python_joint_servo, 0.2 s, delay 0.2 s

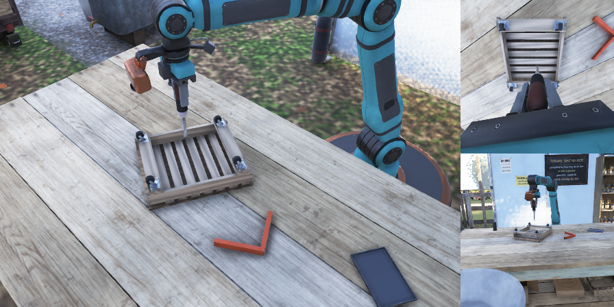R joints 26 14 75 0 91 -10, 724 -320 278, 0 0 -100, 27 96 0, 30. Base. Camera 1260 389 889, -52 -52 -68, -69 72 -1
arm.servo_j([0.447, 0.240, 1.305, -0.005, 1.593, -0.174])
arm.gripper.move(0.030)
base.move(0.000, 0.000, 0.000)

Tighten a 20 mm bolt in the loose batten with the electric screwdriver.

arm.servo_j([0.362, 0.399, 1.097, -0.001, 1.637, -0.089])
arm.gripper.move(0.000)
